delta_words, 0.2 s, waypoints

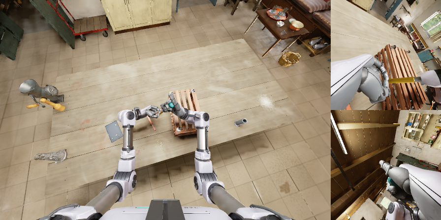R -21 492 194, -80 -41 -44, -34 -30 89, 0, tips 69 94 79, 21 32 68, 5 29 61, -10 27 59, -27 39 71. L -34 694 237, 91 29 -28, -12 -46 -88, 0, tips 15 -39 108, 21 -51 110, 5 -44 68, -12 -41 60, -27 -38 54. Base. Head 0 69. Camera 869, 0 93 36, 100 0 0

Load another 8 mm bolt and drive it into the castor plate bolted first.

R left 2 up 1 away 4 tipnear 1 cw 5 open 1t495501500i500502496m500504497r500503496l500500497 L near 1 tipaway 1 ccw 4 tipright 1 open 1t501497499i500502499m500500500r500500500l500500500
